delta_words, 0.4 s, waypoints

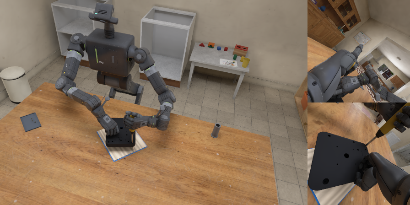R -178 1048 936, 1 100 -1, 86 -1 -51, 4, tips 17 33 106, 18 61 108, 6 44 74, -10 40 66, -21 39 59. L -100 846 903, -87 -12 47, 45 17 88, 0, tips 67 -94 80, 21 -42 79, 5 -39 76, -11 -36 74, -29 -45 75. Base. Camera 1126, 5 65 76, 100 -7 0

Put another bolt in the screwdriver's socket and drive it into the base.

R left 2 down 7 away 1 tipleft 1 open 2t500500500i498504503m500500500r500500500l500500500 L left 1 down 5 near 2 tipaway 0 open 1t498500500i500501495m500500495r500500495l500500498 B500500500
